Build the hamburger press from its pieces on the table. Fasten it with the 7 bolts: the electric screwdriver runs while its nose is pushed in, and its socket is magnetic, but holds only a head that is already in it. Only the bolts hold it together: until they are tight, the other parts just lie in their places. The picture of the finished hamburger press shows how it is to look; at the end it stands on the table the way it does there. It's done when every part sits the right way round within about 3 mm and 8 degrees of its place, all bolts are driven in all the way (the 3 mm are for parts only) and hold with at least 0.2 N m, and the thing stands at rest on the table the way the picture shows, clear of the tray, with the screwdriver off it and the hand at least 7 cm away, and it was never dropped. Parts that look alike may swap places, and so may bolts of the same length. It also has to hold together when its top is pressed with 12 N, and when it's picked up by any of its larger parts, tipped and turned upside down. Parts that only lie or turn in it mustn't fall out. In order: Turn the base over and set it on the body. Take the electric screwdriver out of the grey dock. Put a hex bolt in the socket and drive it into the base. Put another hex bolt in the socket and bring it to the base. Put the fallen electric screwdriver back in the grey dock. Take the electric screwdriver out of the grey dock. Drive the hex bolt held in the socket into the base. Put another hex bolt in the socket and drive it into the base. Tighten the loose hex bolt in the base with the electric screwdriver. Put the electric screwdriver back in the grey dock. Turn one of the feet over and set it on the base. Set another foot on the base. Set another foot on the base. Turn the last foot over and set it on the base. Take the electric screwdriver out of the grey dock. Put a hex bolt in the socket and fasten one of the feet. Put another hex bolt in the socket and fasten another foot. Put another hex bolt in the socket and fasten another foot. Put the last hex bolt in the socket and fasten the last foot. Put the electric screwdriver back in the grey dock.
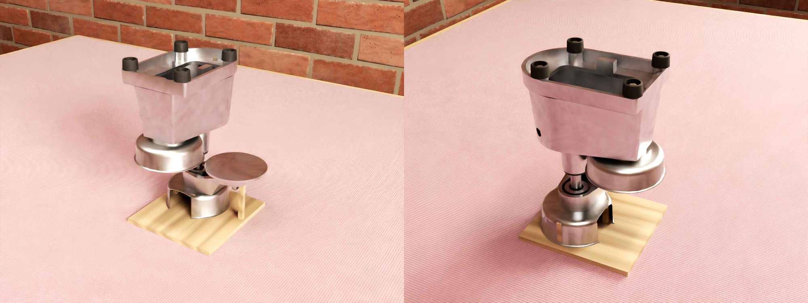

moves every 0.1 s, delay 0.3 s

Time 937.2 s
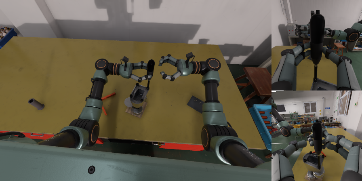C558 R527608347400500501501500600047t500467630i512531631m488532631e574619270 L515617349599502487487502401026t500521645i512478646m488478646e449623278

L499500498
L500501498
hold
hold
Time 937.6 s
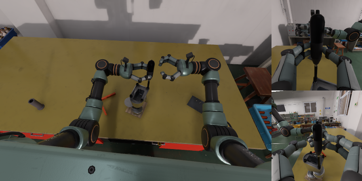C558 R527608347400500501501500600047t500467630i512531631m488532631e574619270 L515617350599502487487502401026t500521645i512478646m488478646e448623278

hold
hold
L499500499
hold
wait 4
